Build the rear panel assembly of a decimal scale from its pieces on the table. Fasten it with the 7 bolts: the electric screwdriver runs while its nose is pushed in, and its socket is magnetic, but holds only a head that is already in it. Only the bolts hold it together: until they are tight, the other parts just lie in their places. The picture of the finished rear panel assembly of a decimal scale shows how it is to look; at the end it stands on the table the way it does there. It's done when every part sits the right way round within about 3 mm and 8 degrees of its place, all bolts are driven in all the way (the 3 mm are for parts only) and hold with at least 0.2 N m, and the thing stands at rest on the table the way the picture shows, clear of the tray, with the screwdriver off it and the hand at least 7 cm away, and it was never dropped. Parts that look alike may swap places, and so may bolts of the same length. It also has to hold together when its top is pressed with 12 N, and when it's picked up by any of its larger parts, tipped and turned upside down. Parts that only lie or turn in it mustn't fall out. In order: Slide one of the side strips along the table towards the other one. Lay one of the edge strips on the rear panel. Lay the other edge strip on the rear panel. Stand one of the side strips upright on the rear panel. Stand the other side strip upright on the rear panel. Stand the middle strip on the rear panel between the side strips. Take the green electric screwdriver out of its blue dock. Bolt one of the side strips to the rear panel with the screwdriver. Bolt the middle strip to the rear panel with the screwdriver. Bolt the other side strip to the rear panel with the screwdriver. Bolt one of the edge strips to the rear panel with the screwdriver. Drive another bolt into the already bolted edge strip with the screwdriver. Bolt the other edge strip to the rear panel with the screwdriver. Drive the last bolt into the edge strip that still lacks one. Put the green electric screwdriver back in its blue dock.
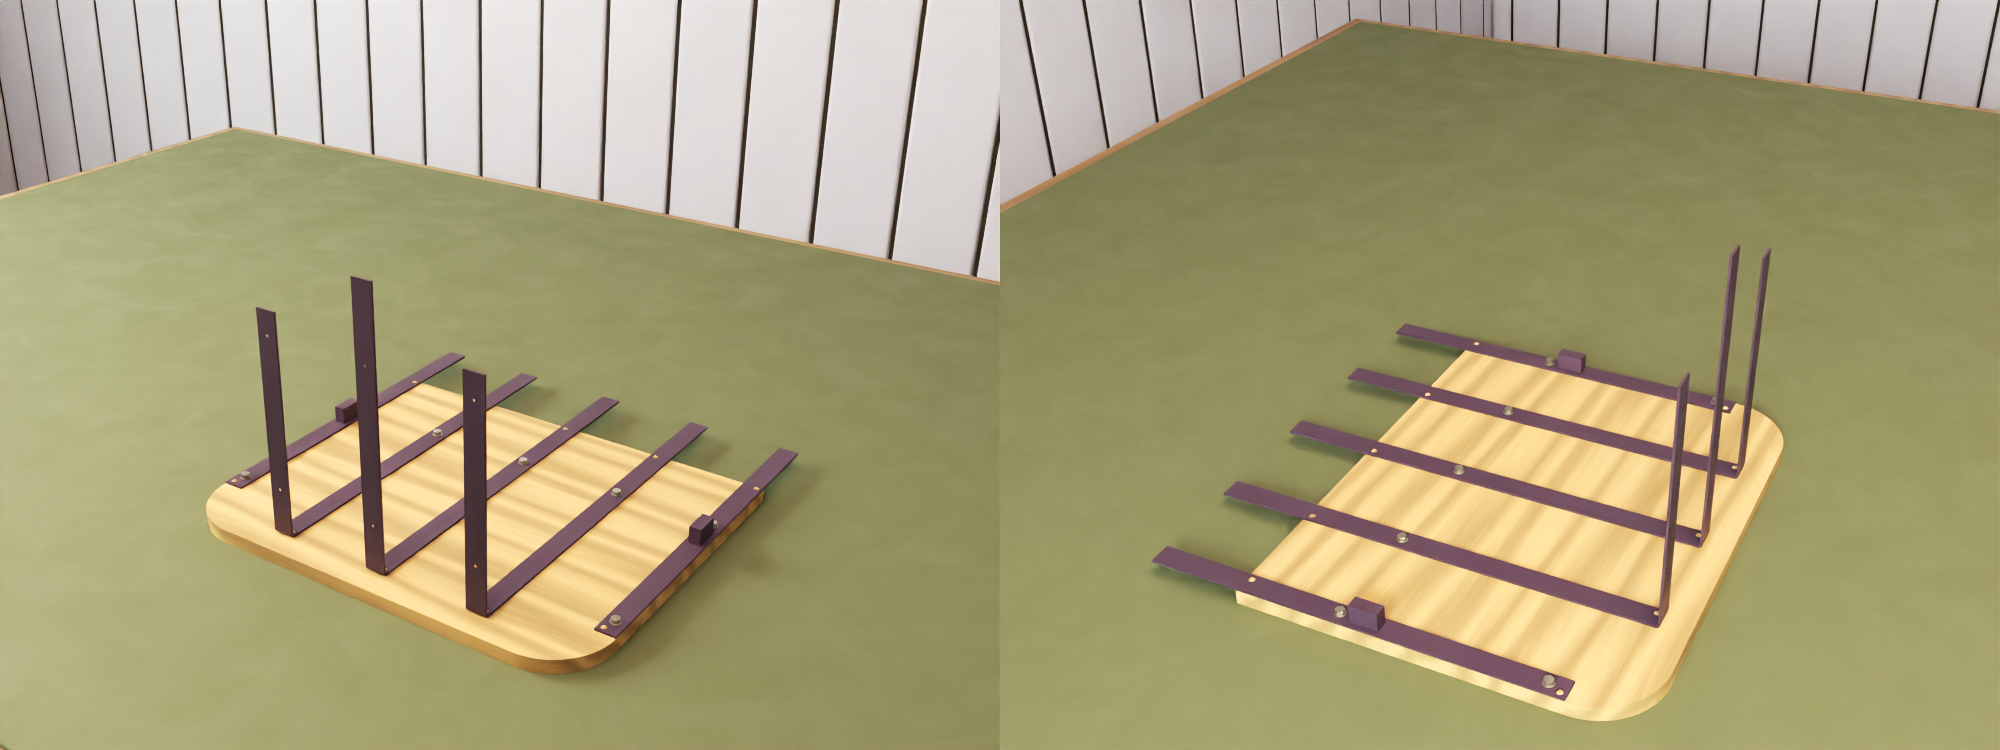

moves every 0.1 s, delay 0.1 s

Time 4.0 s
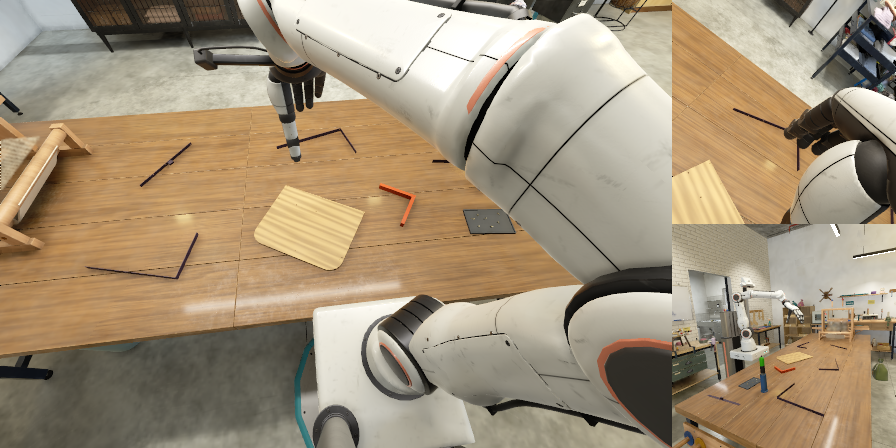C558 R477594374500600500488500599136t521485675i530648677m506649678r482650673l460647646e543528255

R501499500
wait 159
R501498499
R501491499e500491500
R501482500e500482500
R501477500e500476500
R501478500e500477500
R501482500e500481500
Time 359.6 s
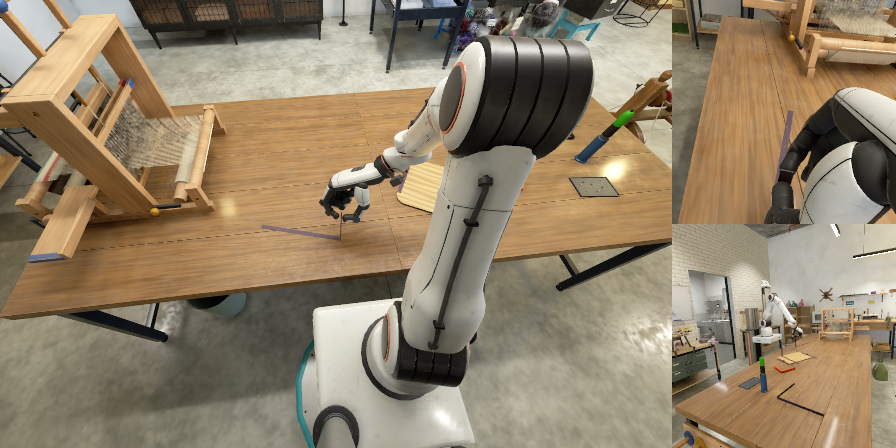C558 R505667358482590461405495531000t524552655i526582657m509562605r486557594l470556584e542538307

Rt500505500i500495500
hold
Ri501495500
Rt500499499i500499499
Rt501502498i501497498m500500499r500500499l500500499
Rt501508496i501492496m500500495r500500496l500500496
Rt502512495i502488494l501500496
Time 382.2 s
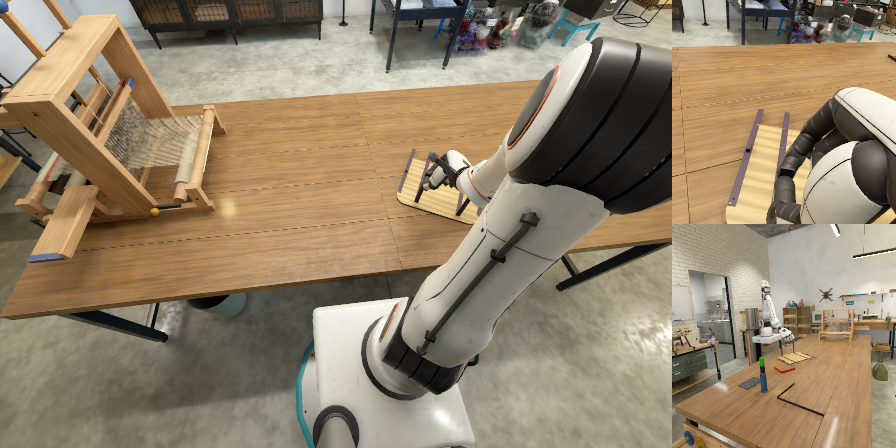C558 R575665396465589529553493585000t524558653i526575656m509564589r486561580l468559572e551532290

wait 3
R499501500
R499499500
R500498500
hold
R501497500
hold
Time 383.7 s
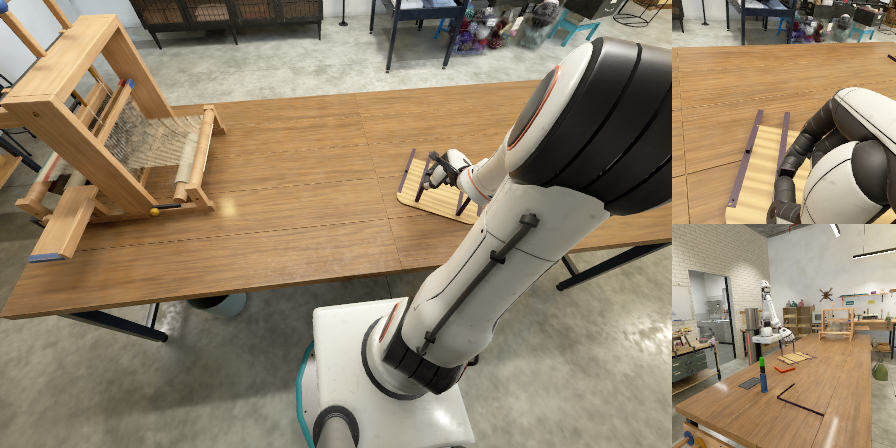C558 R575664396465589529553493585000t524558654i526575656m509564589r486561580l468559572e551532289

hold
hold
hold
hold
hold
hold
hold
hold
hold
hold
hold
hold
hold
hold
hold
hold
hold
hold
Rt502511495
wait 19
R499500498
R499501497
R500502498
R500502499
hold
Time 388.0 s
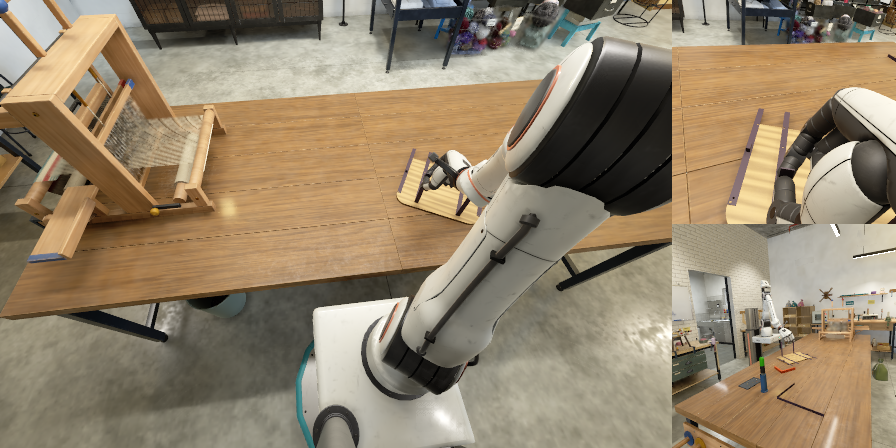C558 R575665395465589529553493585000t524558654i526575656m509564589r486561580l468559572e551532289

R500500499
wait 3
Rt501506497i501493496
Rt500501499i500499499
Rt500499500i500501500
Rt500498500i500502500
Rt500498500i500502500
Rt500497500i499502500
Rt500493500i499508500m500498504r500499502l501498503
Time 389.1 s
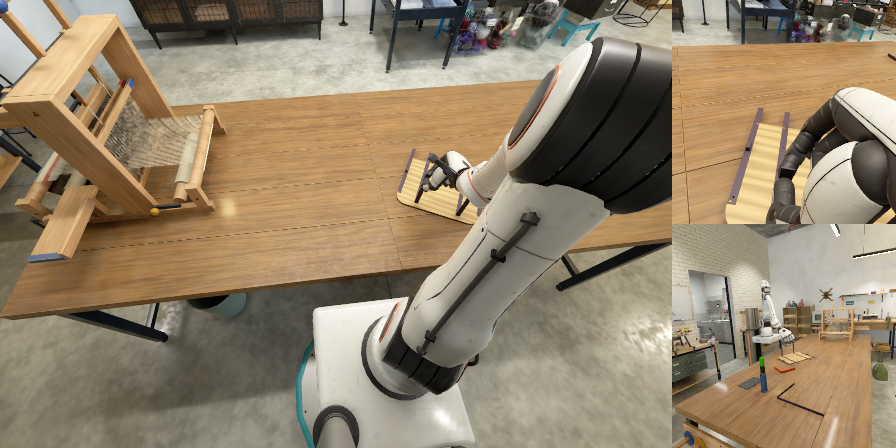C558 R575665395465589529553493585000t524555654i526578656m509564589r486561580l468559572e551532290

Rt500492501i499509500m500499506r500495505l501498504
Ri499506500m500497508r500497508l501497508
Rm500499510r500499505l500500506
Rm500500505r500500503l501499503
Rm500500503r500500503l501500502
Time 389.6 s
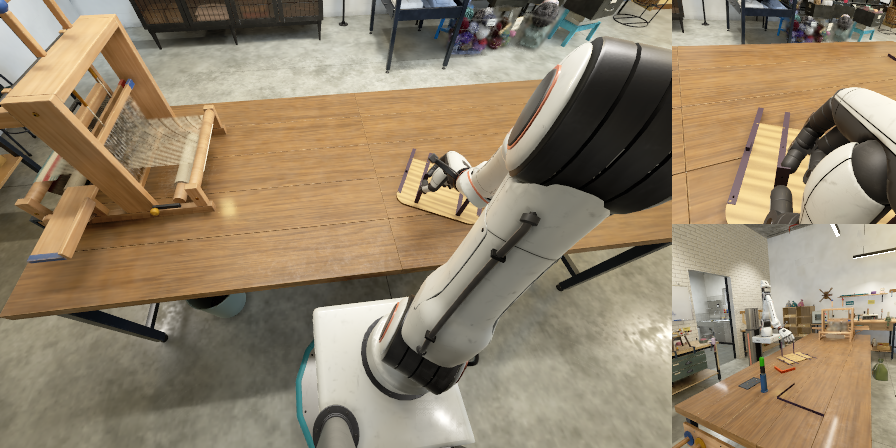C558 R575665395465589529553493585005t524547655i525587657m509561601r486557588l469556580e551532290

Rm500500503l501500502
Rm500500503r500500503l500500502
Rm500501503r500500503l500500503
Rm500501502r500500503
Rm500501502
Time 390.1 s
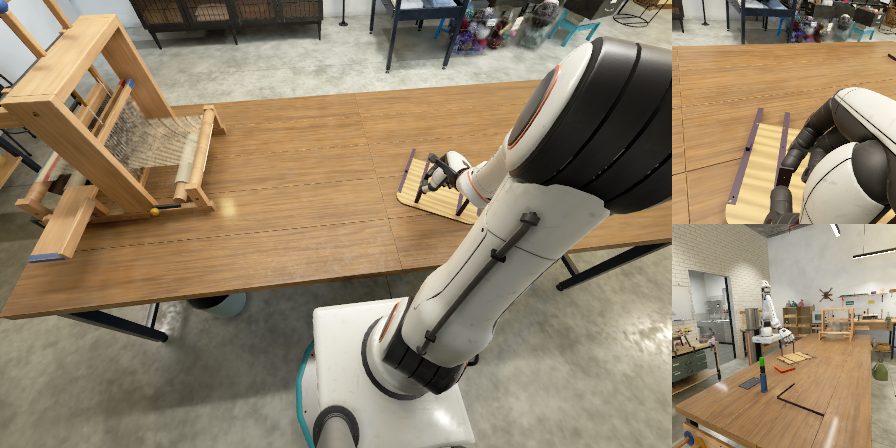C558 R575665395465589529553493585005t524547655i525587657m509561604r486557593l469556584e551532290

hold
Rr500500501l501499501
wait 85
R500497500
R500494500
R500490500
R499486500
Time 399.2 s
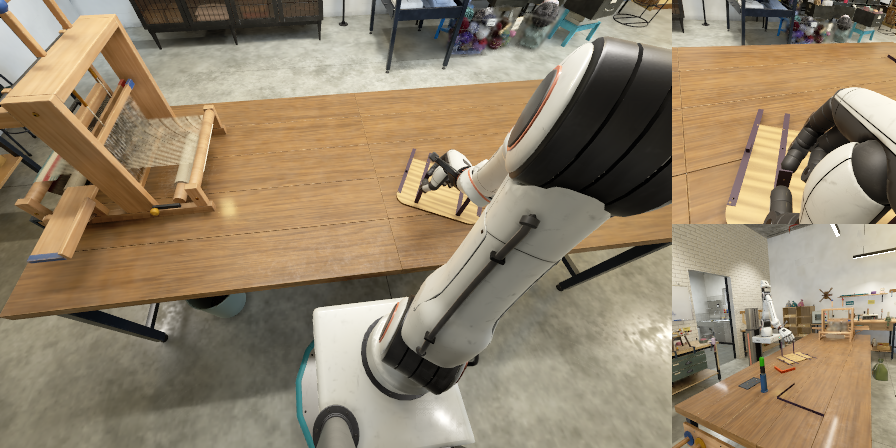C558 R575663395465589529553493585006t524547655i525587657m509561605r486557594l470555585e550532288

R499482499
R499479499
R500479500
R501479503
R508483513499496498500
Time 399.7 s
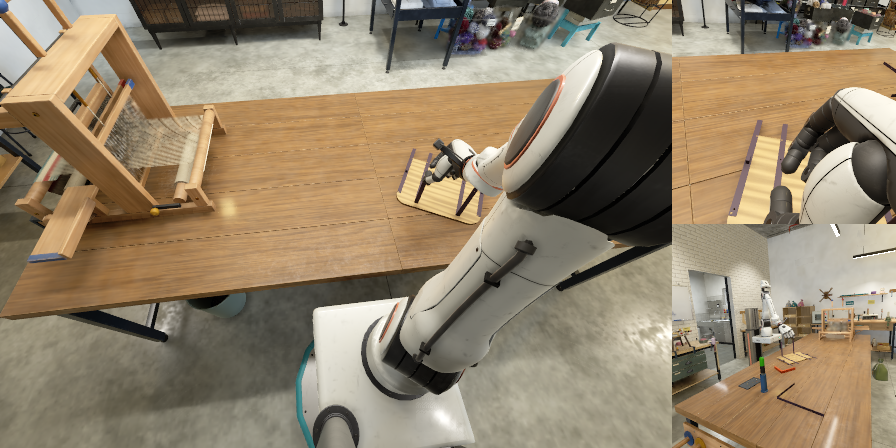C558 R575652396465589530553493584006t524547655i525587657m509561605r486557594l470555585e546530281

R516488525498493495500
R523498533498491494500
R526507537498490493500
R525516535498490493500
R523520534499491493500
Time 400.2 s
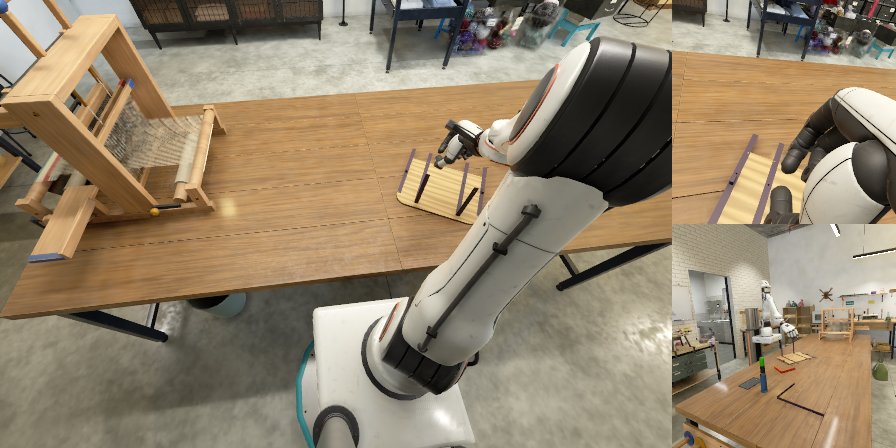C558 R587654413471594520537492593006t524547655i525587657m509561605r486557594l470555585e555536296

R522525532500492493500
R521529531500492494500
R519532530500493494500
R518534530500493494500
R516536528500493494500
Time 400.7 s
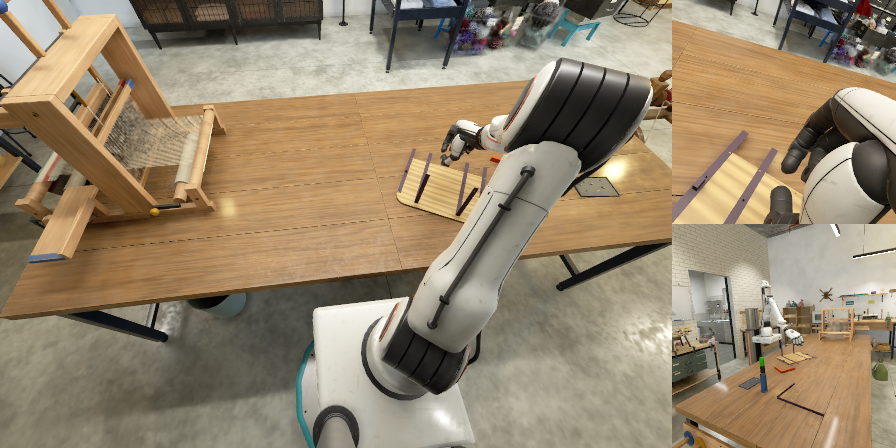C558 R598671429479597512521492597006t524547655i525587657m509561605r486557594l470555585e567550316

R515536526501494495500
R511530519501496496500
R506522512501498497500
R502510506502499498500
R500503502
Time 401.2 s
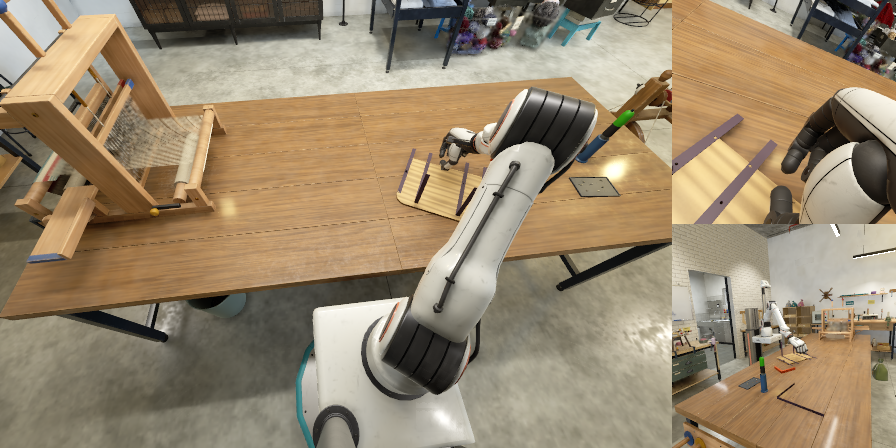C558 R603685438483598510513492599006t524547655i525587657m509561605r486557594l470555585e573563327

hold
hold
hold
hold
B501497500
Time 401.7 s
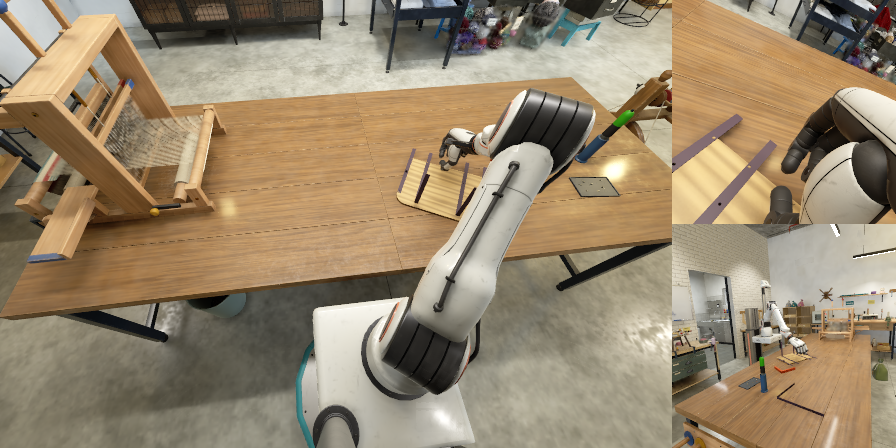C558 R603685438483598511513491599006t524547655i525587657m509561605r486557594l470555585e573563327

B503490500
B505482500
R501500499500500500500 B507474500
B509466500
B511459500
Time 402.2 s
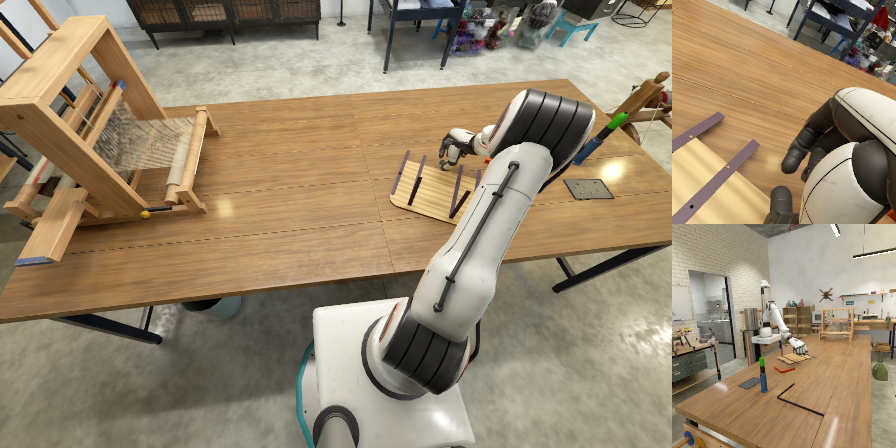C558 R607685440484598511514491599006t524547655i525587657m509561605r486557594l470555585e576562329

B513452500
B515446500
B516441500
B517439500
B518435500
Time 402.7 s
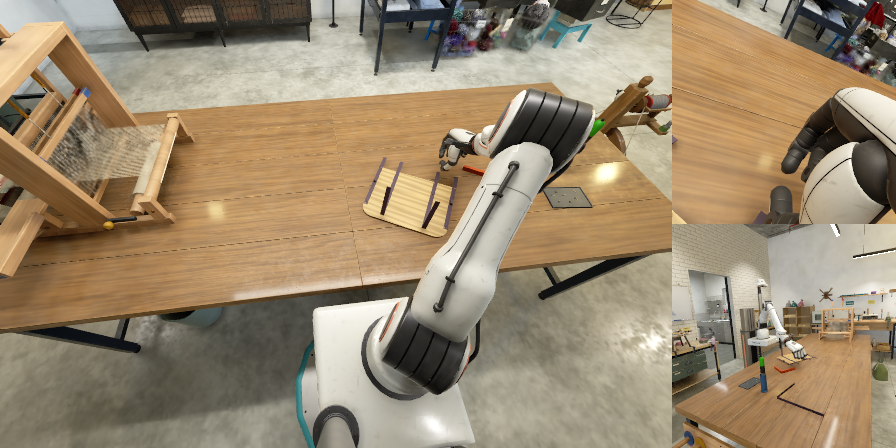C558 R607685442484598511514491599006t524547655i525587657m509561605r486557594l470555585e577562331

B518434500
B519432501
B519431501
B518433500
B517435500
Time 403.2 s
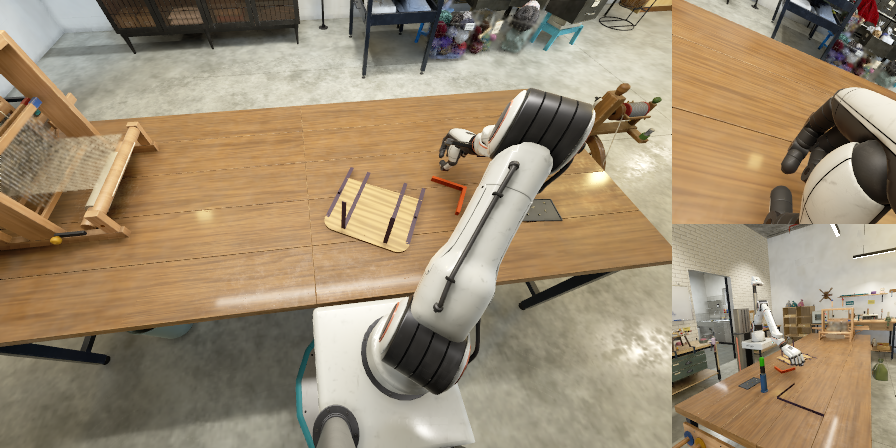C558 R608687440484598511513491599006t524547655i525587657m509561605r486557594l470555585e578565328

B517440500
B516444500
B515446500
B513452500
B511459500
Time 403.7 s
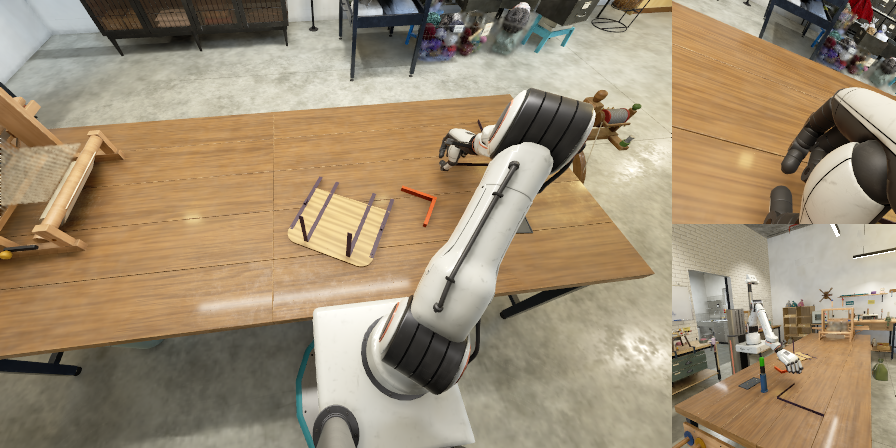C558 R608686441484598511514491599006t524547655i525587657m509561605r486557594l470555585e577563330

B509467500
B507475500
B505483500
B502491500
hold
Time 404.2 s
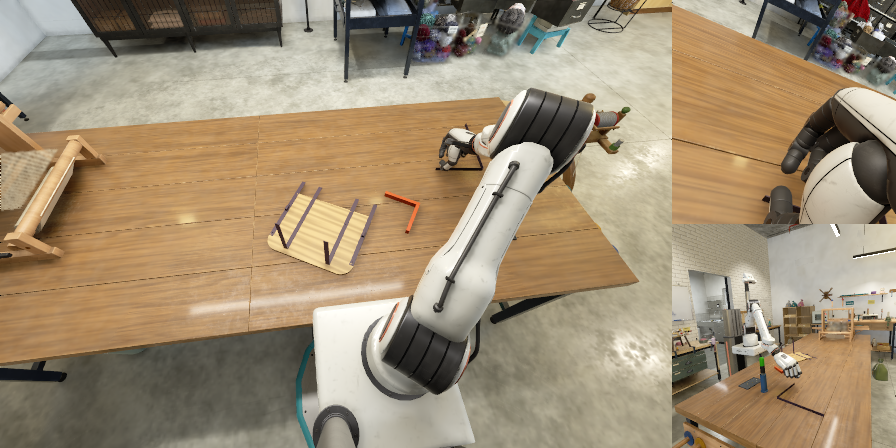C558 R605685435484598511514491599006t524547655i525587657m509561605r486557594l470555585e573562323

hold
hold
hold
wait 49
R500500499
R502507500
